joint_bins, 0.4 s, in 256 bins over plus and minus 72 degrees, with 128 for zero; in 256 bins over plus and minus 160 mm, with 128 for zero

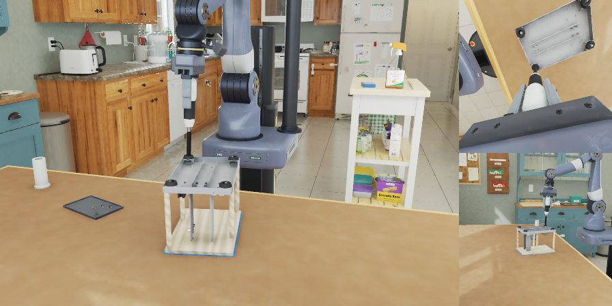R joints 3 12 98 -2 67 -99, 425 -27 306, 5 -4 -100, 99 11 5, 35. Torso joints 512. Base. Camera 1422 395 484, -92 -29 -28, -30 95 0

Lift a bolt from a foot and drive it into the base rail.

131 133 122 131 135 62 3 128 128 128 128
